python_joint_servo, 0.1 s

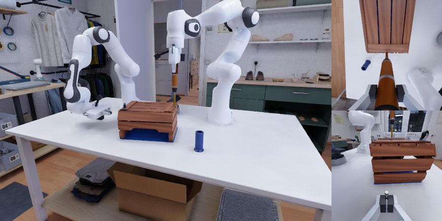R joints -24 31 8 138 61 85 12, 419 -270 94, -17 98 -12, 98 17 0, 2. L joints 41 -32 -8 145 -4 66 -41, 381 154 370, 2 -2 -100, -97 -23 -1, 31. Camera 1372 523 468, -88 -38 -29, -39 92 -1
right.servo_j([-0.424, 0.545, 0.144, 2.401, 1.067, 1.486, 0.215])
right.gripper.move(0.002)
left.servo_j([0.716, -0.563, -0.131, 2.523, -0.067, 1.153, -0.707])
left.gripper.move(0.031)

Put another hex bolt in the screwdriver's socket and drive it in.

right.gripper.move(0.003)
left.servo_j([0.716, -0.563, -0.131, 2.528, -0.066, 1.146, -0.707])
left.gripper.move(0.000)
